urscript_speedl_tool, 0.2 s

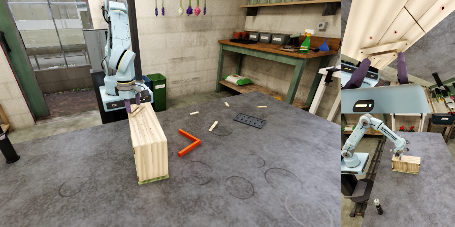R -172 328 648, 0 100 0, -34 0 -94, 65. Base. Camera 521, -1 48 88, 100 2 0

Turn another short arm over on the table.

speedl(in_tool([-0.002, -0.002, -0.098, 0.00, 0.00, 0.00]), a=5)
rq_move(24)
set_base([0.000, 0.000, 0.00])
